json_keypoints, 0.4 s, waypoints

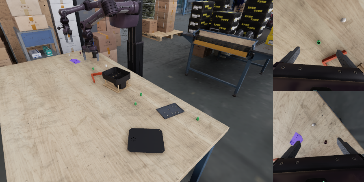R 448 -452 906, 6 27 -96, -62 -74 -24, 110. L 448 78 867, 0 1 -100, -65 76 1, 110. Base. Camera 955 1331 1394, -53 -64 -55, -78 63 1
{"right": {"points": [441.0, -484.8, 1021.4, 488.3, -404.1, 921.9, 407.0, -500.5, 890.2]}, "left": {"points": [448.0, 76.6, 986.5, 406.0, 127.1, 867.0, 489.9, 27.9, 866.1]}, "base": [0.0, 0.0, 0.000]}

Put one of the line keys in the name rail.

{"right": {"points": [496.5, -416.3, 986.4, 528.4, -359.3, 866.5, 463.6, -472.0, 866.2]}, "left": {"points": [447.8, 76.8, 986.8, 405.7, 127.3, 867.2, 489.7, 28.1, 866.4]}, "base": [0.0, 0.3, 0.000]}
